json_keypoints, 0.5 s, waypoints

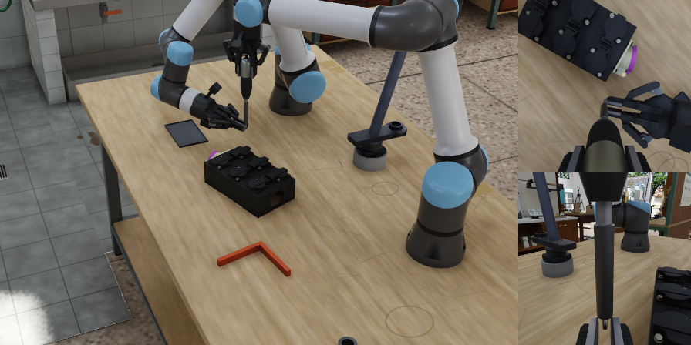R 353 -186 875, -62 76 -20, 77 64 1, 10. L 338 -170 1061, 2 2 -100, 74 -67 0, 34. Camera 1084 1538 1946, -35 -76 -55, -91 41 2
{"right": {"points": [427.1, -277.1, 899.2, 341.0, -195.8, 874.6, 364.2, -176.7, 874.9]}, "left": {"points": [335.8, -172.9, 1180.6, 357.6, -188.3, 1060.6, 317.7, -152.5, 1060.7]}}

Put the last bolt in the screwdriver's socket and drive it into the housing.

{"right": {"points": [432.6, -284.1, 897.5, 346.6, -202.7, 872.8, 369.9, -183.7, 872.8]}, "left": {"points": [335.7, -172.8, 1186.6, 354.0, -185.1, 1066.6, 321.2, -155.7, 1066.7]}}
